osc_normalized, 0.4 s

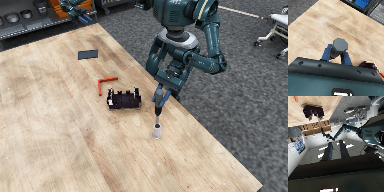R 400 -383 1062, 0 98 -21, -100 0 0, 22. L 662 313 1036, 74 -2 -67, -2 -100 1, 29. Base. Camera 1113 580 1654, -53 -40 -75, -60 80 0

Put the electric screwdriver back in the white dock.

[0.000, 0.000, 0.000, 0.000, 0.000, 0.000, 0.59, 0.008, 0.020, -0.030, 0.007, -0.010, 0.018, 1.00, 0.000, 0.000, 0.000]
